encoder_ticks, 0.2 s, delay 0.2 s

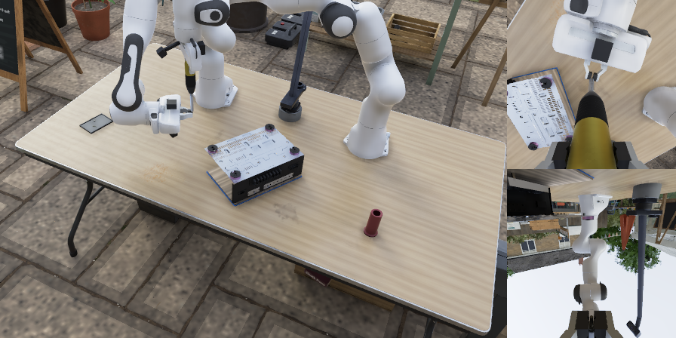R joints -26 26 13 132 47 101 20, 403 -264 178, -50 87 0, -87 -50 0, 4. L joints 63 28 -2 73 1 79 16, 398 -255 377, 0 0 -100, -71 -71 0, 37. Camera 1611 505 1215, -68 -28 -68, -42 91 5
1753,2343,2196,3554,2581,3201,2276,4,2761,2364,2025,2878,2059,2948,2228,37

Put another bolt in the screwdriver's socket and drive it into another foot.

1750,2346,2194,3547,2577,3206,2278,14,2761,2365,2025,2874,2058,2953,2228,0
